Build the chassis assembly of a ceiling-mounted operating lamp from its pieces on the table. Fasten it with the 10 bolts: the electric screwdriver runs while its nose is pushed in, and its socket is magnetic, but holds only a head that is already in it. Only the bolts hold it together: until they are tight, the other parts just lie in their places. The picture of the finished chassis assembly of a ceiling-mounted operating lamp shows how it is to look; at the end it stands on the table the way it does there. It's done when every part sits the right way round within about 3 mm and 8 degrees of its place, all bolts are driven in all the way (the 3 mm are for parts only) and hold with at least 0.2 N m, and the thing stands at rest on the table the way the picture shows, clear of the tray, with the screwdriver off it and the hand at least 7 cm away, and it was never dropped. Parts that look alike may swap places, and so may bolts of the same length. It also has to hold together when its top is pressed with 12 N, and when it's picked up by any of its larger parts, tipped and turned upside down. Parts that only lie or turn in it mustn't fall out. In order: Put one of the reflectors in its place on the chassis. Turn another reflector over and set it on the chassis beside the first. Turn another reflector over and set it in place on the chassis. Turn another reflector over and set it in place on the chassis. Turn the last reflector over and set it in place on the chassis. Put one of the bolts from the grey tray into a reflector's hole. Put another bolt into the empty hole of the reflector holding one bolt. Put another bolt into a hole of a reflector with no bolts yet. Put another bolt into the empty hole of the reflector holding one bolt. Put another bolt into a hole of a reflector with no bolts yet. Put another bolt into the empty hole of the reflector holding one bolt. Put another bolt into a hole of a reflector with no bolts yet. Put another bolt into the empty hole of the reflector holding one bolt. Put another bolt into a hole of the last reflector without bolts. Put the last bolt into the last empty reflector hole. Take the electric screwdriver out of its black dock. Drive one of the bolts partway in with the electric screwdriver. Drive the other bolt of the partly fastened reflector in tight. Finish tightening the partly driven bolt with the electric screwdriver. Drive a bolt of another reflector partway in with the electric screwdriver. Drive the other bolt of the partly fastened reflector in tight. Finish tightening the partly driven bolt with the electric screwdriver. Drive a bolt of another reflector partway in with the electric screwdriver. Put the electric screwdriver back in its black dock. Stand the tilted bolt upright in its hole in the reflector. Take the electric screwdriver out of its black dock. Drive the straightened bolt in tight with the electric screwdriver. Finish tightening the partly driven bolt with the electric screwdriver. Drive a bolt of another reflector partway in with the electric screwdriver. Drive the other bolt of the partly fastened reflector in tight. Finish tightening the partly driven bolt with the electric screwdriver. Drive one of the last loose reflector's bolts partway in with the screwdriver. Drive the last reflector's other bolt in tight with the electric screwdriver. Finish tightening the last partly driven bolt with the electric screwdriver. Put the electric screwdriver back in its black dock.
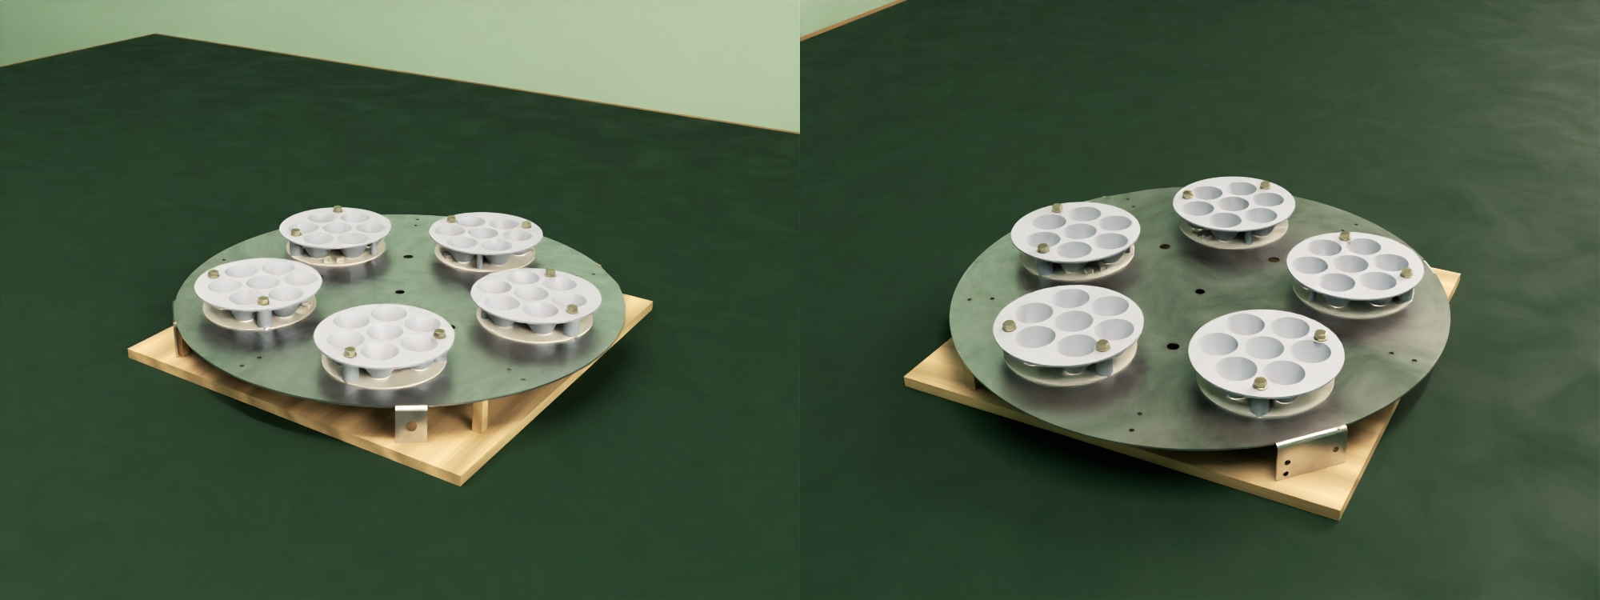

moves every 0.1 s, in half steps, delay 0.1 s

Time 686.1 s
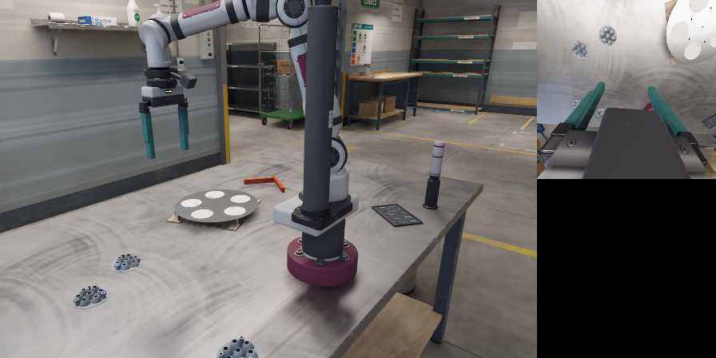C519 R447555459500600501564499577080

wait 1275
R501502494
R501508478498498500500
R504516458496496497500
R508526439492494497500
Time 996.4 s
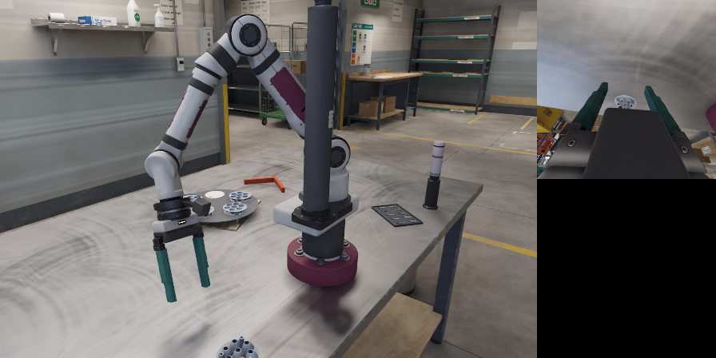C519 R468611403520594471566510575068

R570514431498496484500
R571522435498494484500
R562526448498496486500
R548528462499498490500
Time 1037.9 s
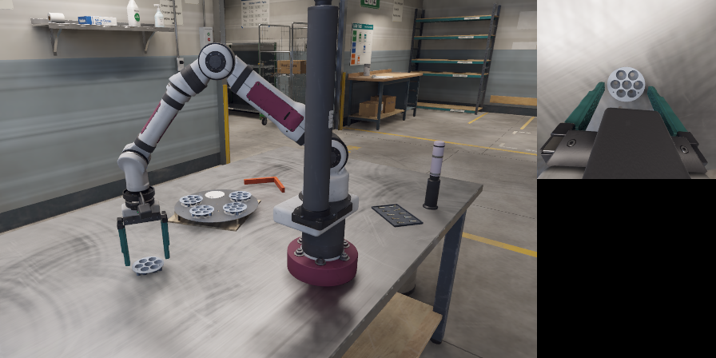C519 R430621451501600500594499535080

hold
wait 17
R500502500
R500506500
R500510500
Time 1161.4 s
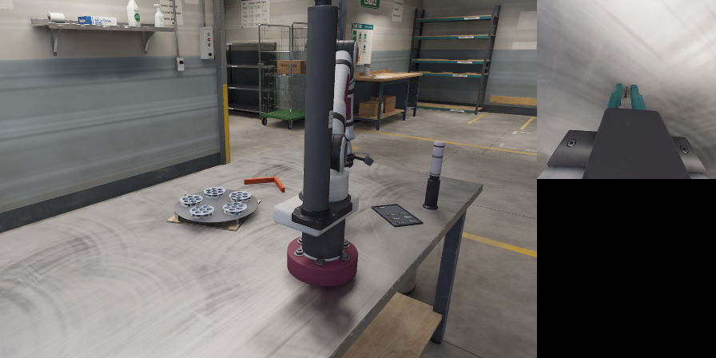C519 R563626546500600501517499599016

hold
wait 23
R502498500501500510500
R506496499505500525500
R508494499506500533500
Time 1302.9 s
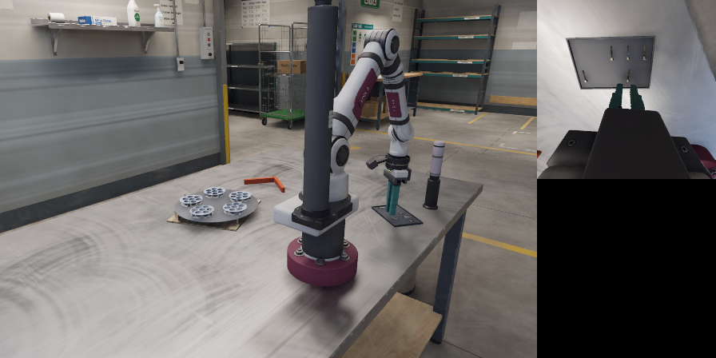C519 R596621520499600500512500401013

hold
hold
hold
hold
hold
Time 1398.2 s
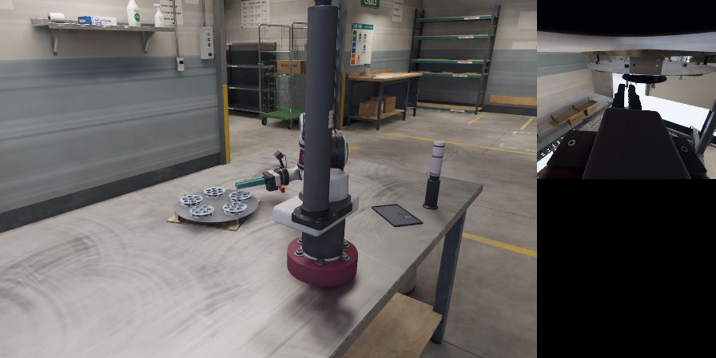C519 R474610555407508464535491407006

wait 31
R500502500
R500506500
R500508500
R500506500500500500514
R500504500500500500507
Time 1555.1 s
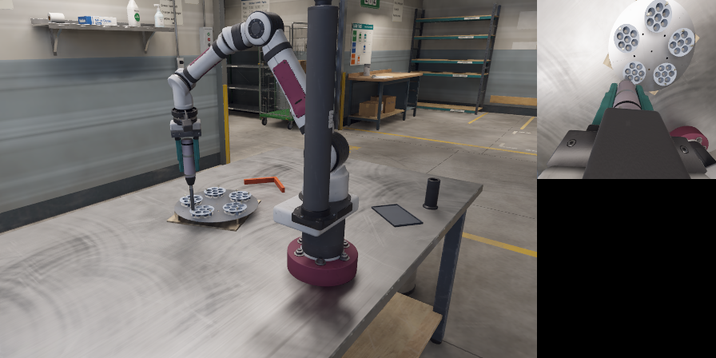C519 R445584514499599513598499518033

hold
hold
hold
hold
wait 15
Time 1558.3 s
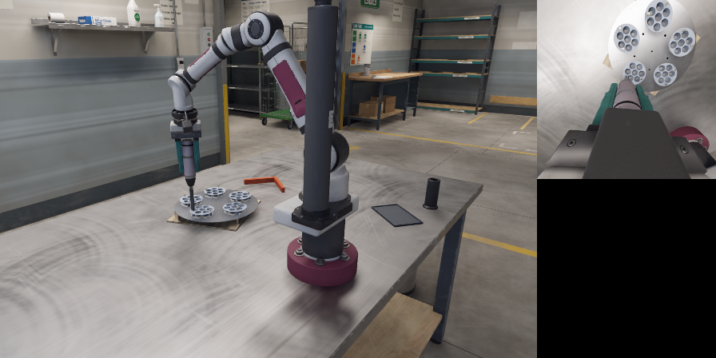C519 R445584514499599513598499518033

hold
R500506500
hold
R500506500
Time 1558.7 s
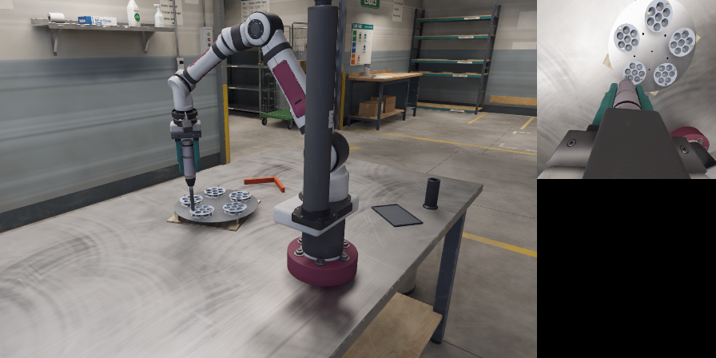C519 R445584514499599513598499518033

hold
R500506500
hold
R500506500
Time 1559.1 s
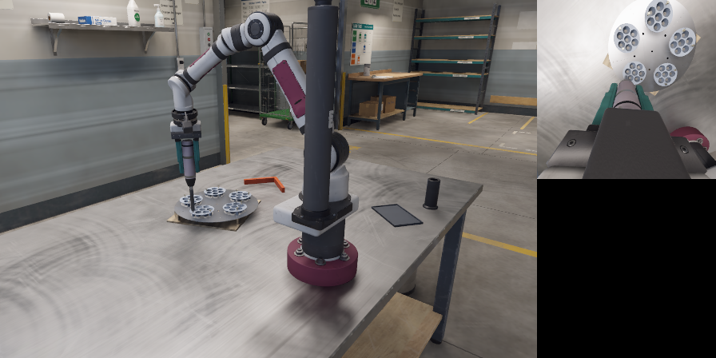C519 R445585514499599513598499518033

hold
R500506500
hold
R500506500
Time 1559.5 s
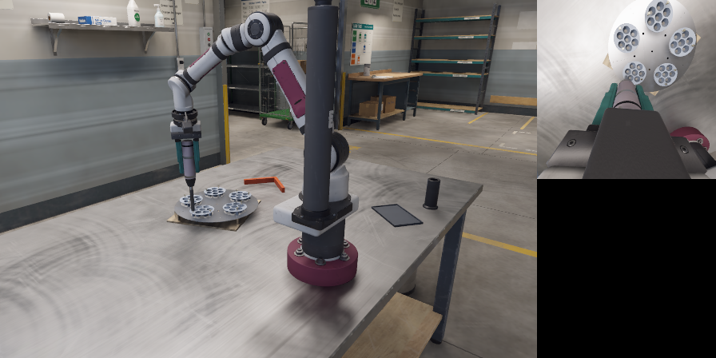C519 R445585514499599513598499518033

hold
R500506500
hold
R500506500
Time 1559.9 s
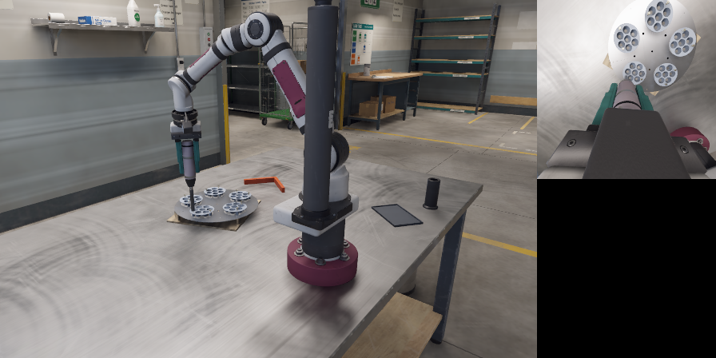C519 R445585514499599513598499518033

hold
R500506500
hold
R500506500
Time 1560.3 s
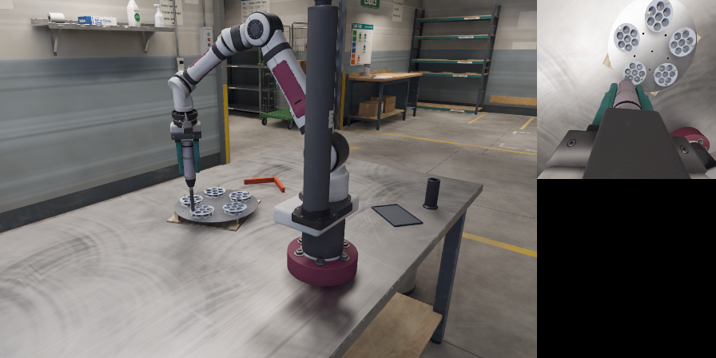C519 R445585514499599513598499518033

hold
R500506500
hold
R500506500
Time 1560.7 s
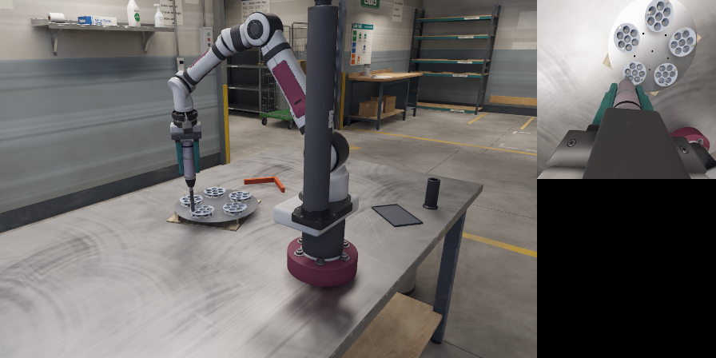C519 R445585514499599513598499518033

hold
R500506500
hold
hold
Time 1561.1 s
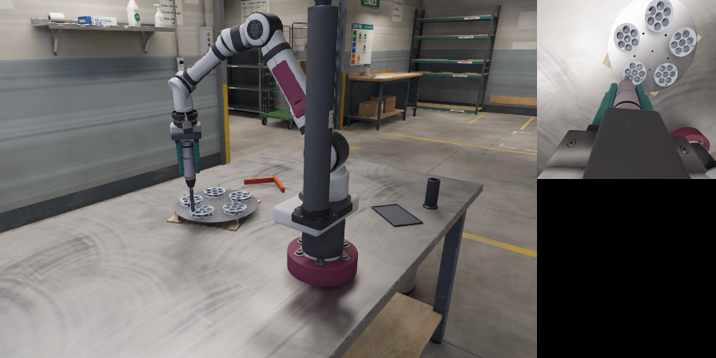C519 R445585514499599513598499518033

R500506500
hold
hold
hold
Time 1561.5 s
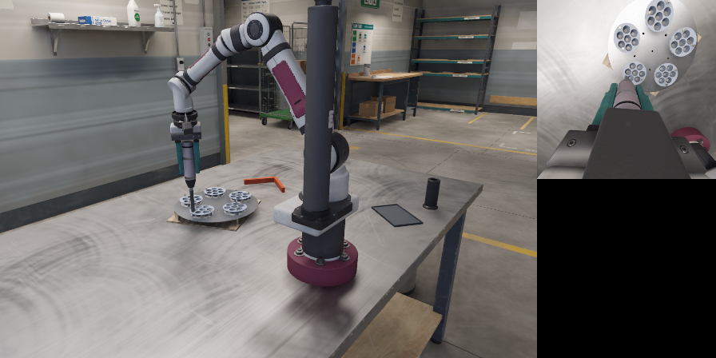C519 R445586514499599513598499518033

R500506500
hold
hold
hold
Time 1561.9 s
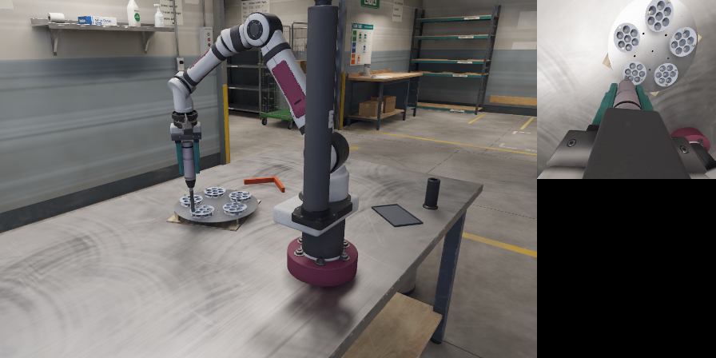C519 R445586514499599513598499518033

R500506500
hold
hold
hold
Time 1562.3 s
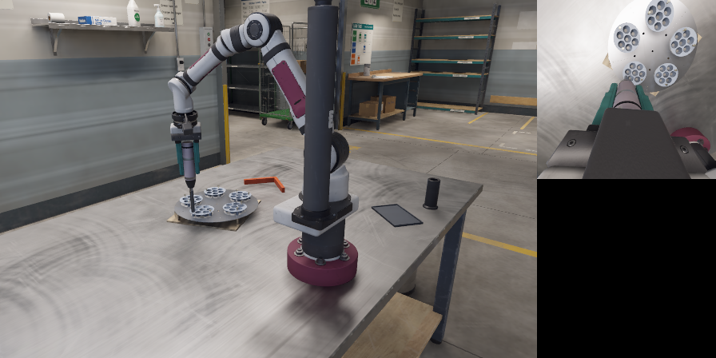C519 R445586514499599513598499518033

hold
R500506500
hold
hold
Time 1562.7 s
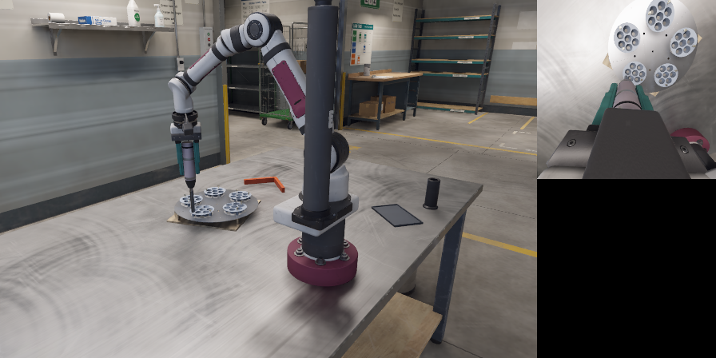C519 R445586514499599513598499519033

hold
hold
hold
hold
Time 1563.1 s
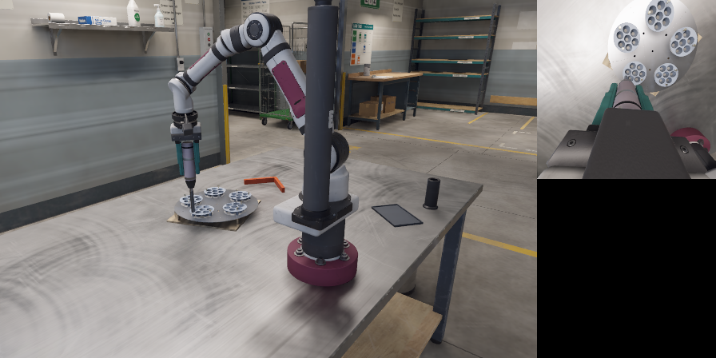C519 R445586514499599513598499518033

hold
hold
hold
hold
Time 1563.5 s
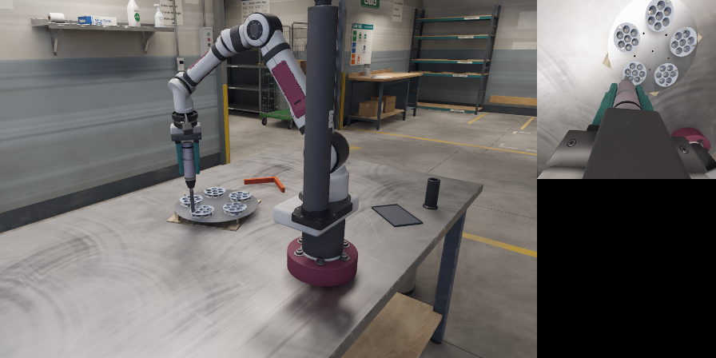C519 R445586514499599513598499518033

hold
hold
hold
hold
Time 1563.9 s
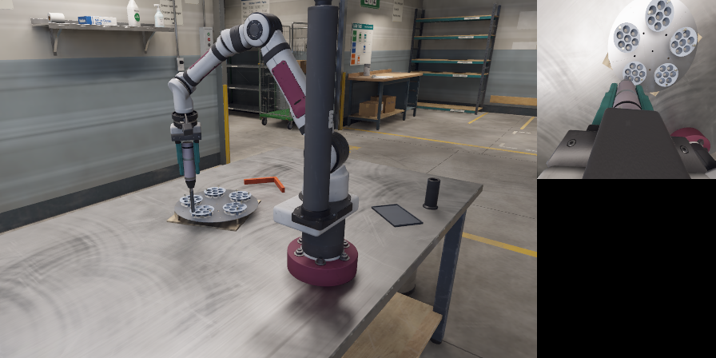C519 R445586514499599513598499518033

hold
hold
hold
hold
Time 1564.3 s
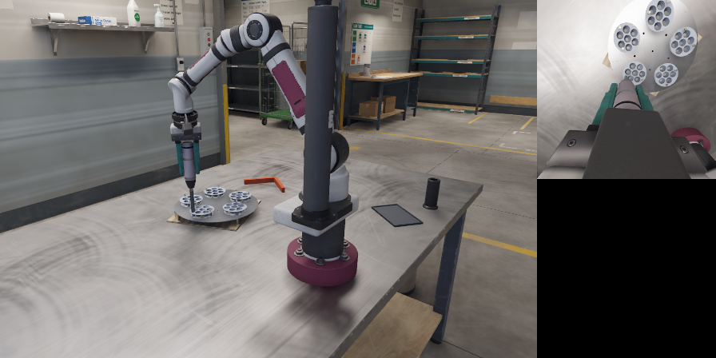C519 R445586514499599513598499518033

hold
hold
hold
hold
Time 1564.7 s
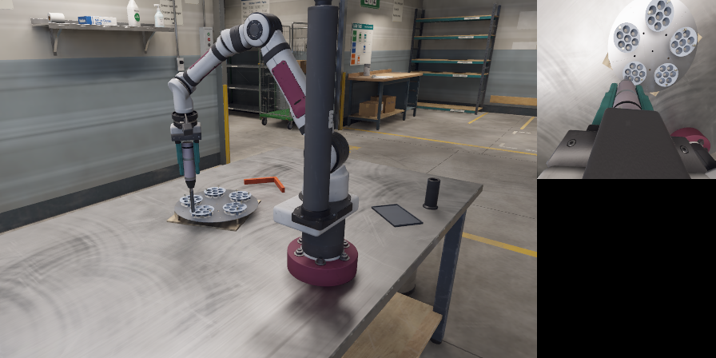C519 R445586514499599513598499518033

hold
hold
hold
hold
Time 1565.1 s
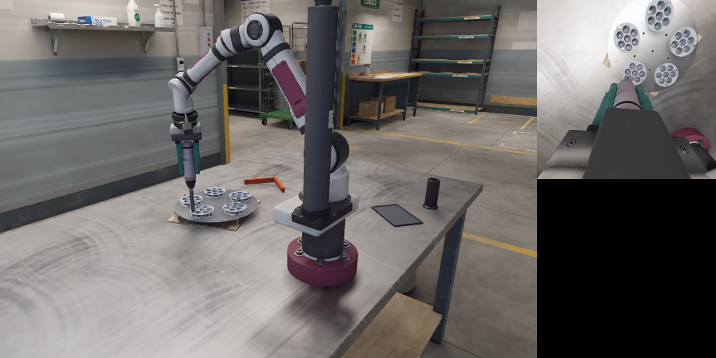C519 R445586514499599513598499518033

hold
hold
hold
hold
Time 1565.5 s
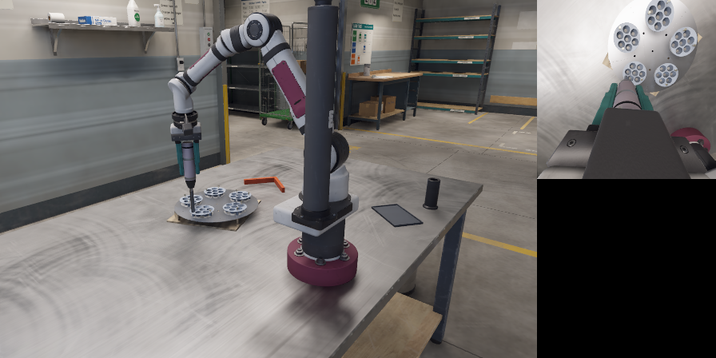C519 R445586514499599513598499518033

hold
hold
hold
hold
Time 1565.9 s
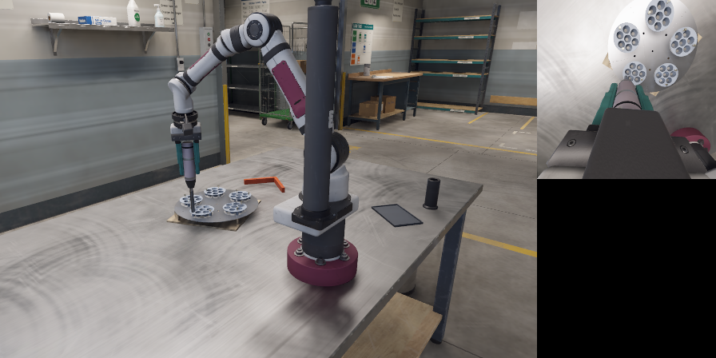C519 R445586514499599513598499518033

hold
hold
hold
hold
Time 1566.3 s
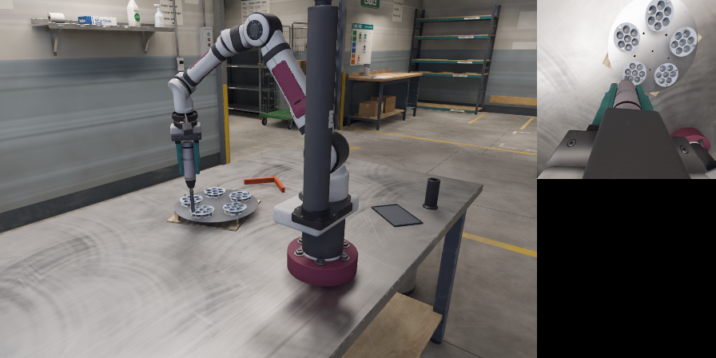C519 R445586514499599513598499518033

hold
hold
hold
hold
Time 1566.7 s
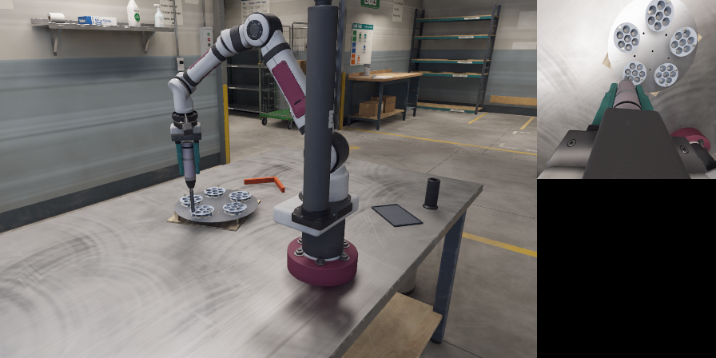C519 R445586514499599513598499518033

hold
hold
hold
hold
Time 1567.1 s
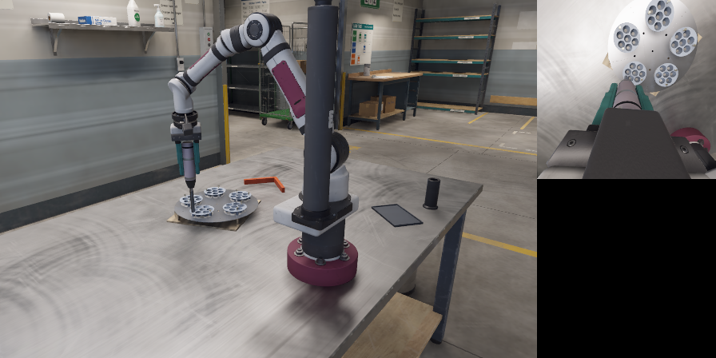C519 R445586514499599513598499518033

hold
hold
hold
hold
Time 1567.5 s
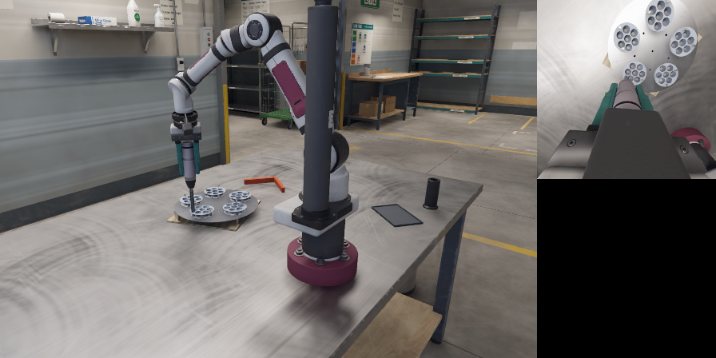C519 R445586514499599513598499518033

hold
hold
hold
hold
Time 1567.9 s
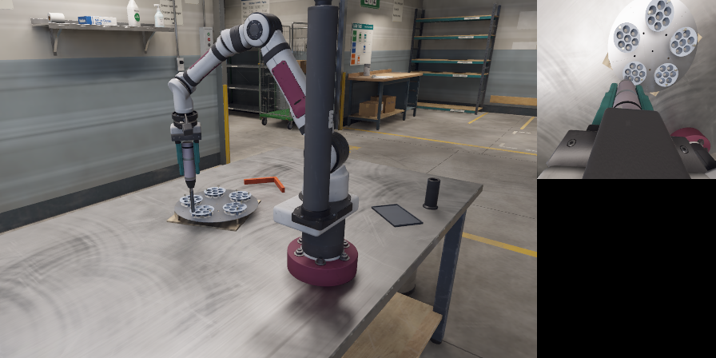C519 R445586514499599513598499518033

hold
hold
hold
hold
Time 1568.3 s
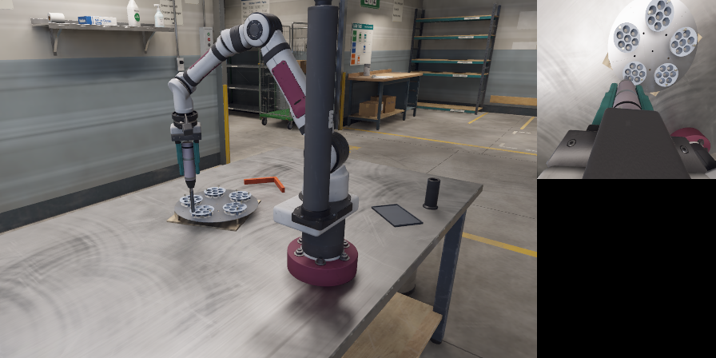C519 R445586514499599513598499518033

hold
hold
hold
hold
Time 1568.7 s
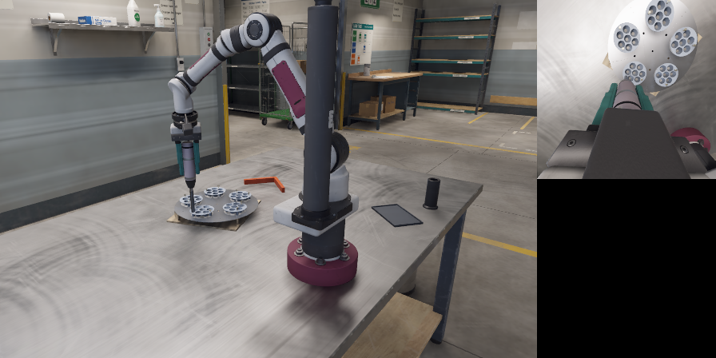C519 R445586514499599513598499518033

hold
hold
hold
hold
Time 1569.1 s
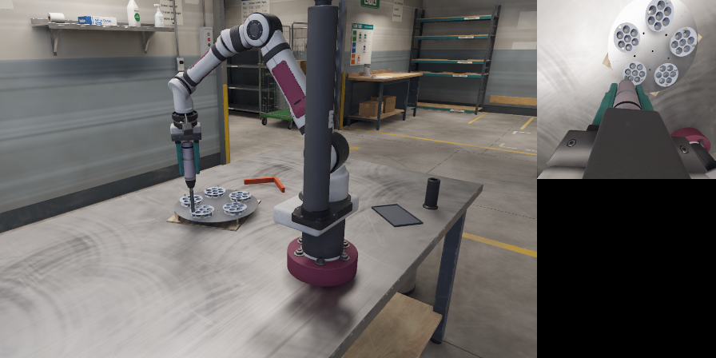C519 R445586514499599513598499518033

hold
hold
hold
hold
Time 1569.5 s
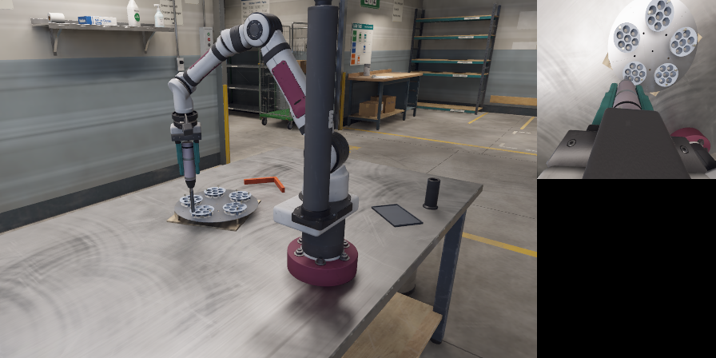C519 R445586514499599513598499518033

hold
hold
hold
hold
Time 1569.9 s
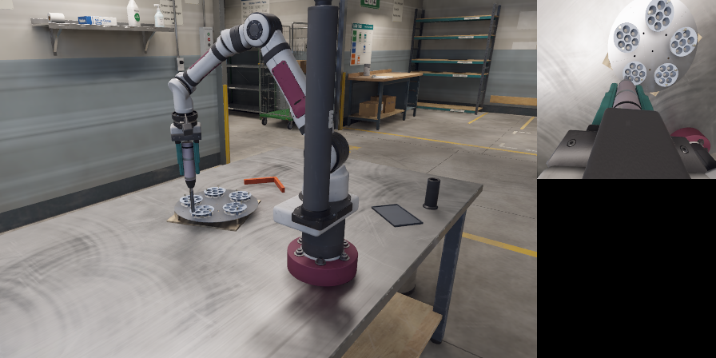C519 R445586514499599513598499518033

hold
hold
hold
hold
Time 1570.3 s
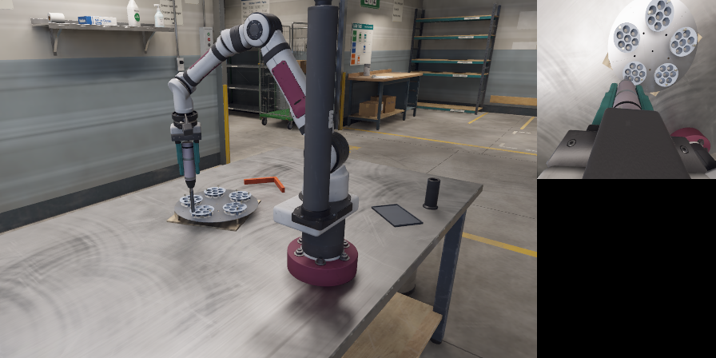C519 R445586514499599513598499518033

hold
hold
hold
hold
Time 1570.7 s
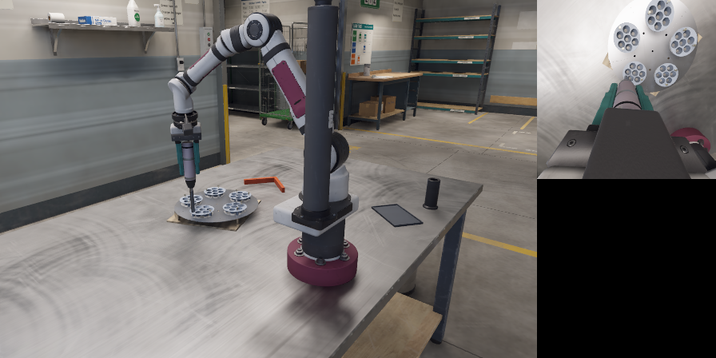C519 R445586514499599513598499518033

hold
hold
hold
hold
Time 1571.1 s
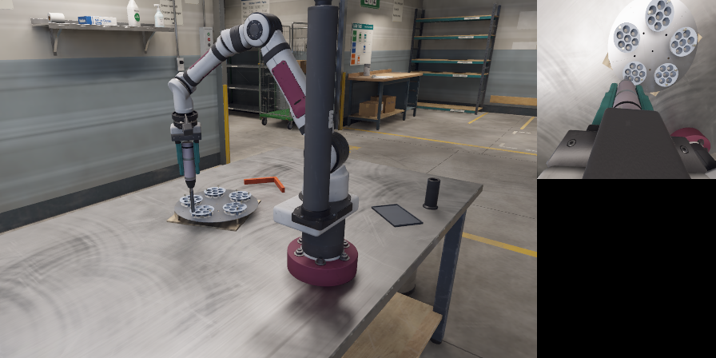C519 R445586514499599513598499518033

hold
hold
hold
hold
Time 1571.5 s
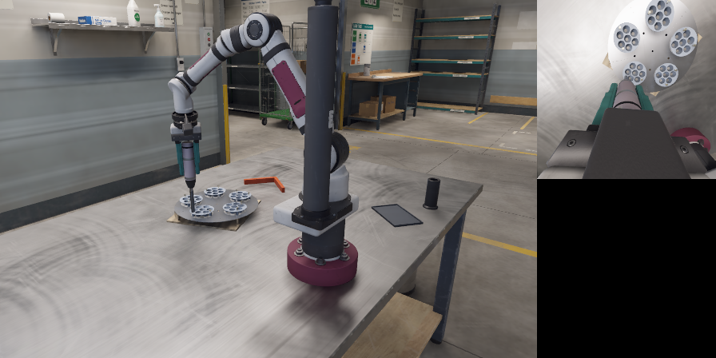C519 R445586514499599513598499518033

hold
hold
hold
hold
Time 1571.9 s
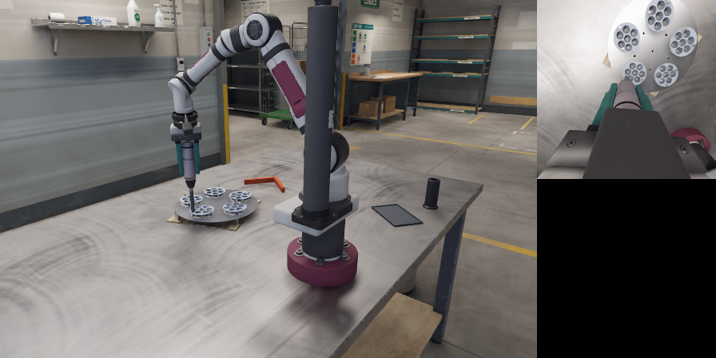C519 R445586514499599513598499518033

hold
hold
hold
hold
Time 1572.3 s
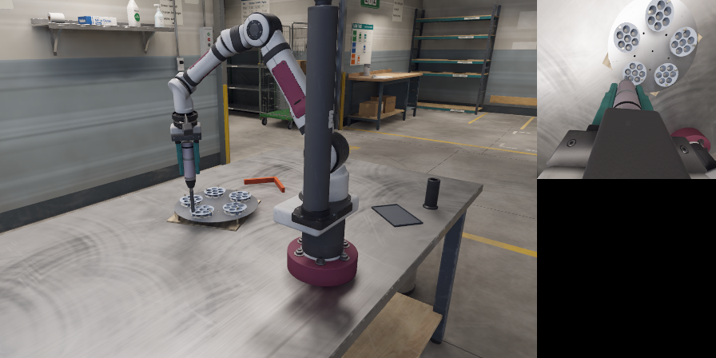C519 R445586514499599513598499518033

hold
hold
hold
hold
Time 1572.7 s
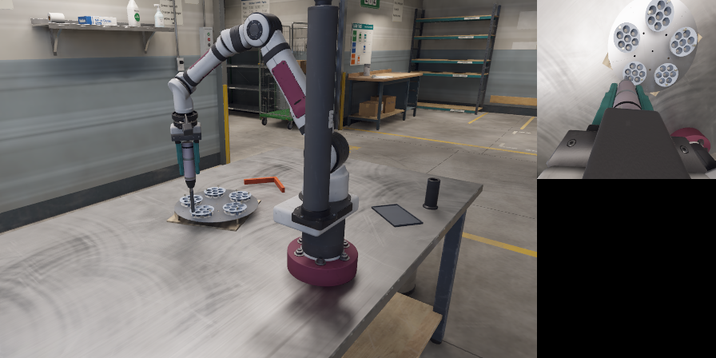C519 R445586514499599513598499518033

hold
hold
hold
hold
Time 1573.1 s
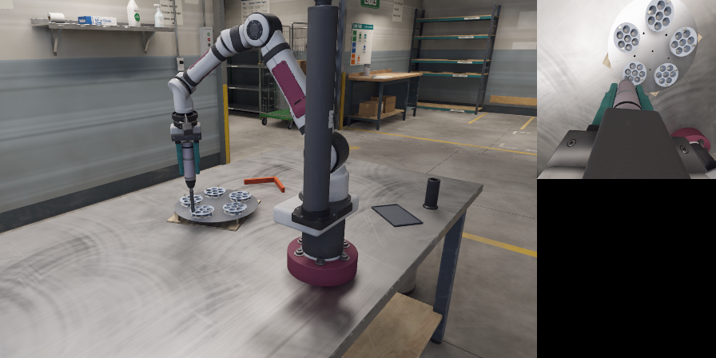C519 R445586514499599513598499518033

hold
hold
hold
hold
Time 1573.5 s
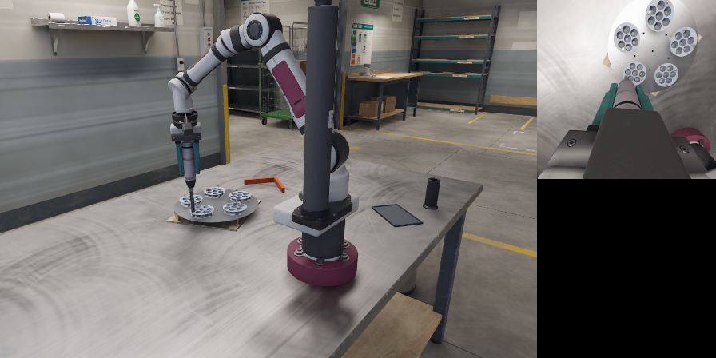C519 R445586514499599513598499518033

hold
hold
hold
hold
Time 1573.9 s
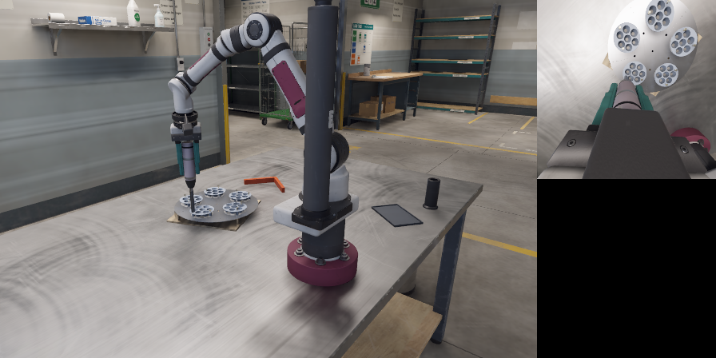C519 R445586514499599513598499518033

hold
hold
hold
hold
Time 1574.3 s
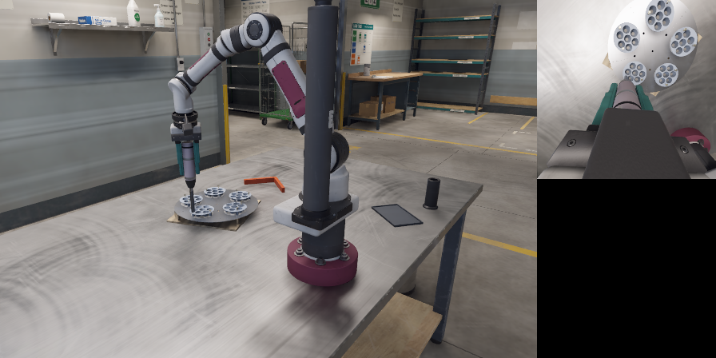C519 R445586514499599513598499518033

hold
hold
hold
hold
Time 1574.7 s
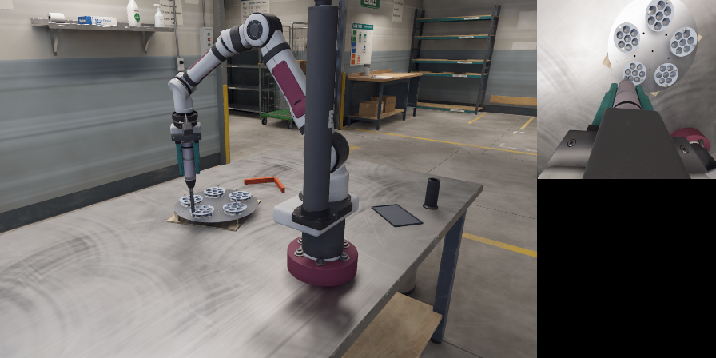C519 R445586514499599513598499518033

hold
hold
hold
hold
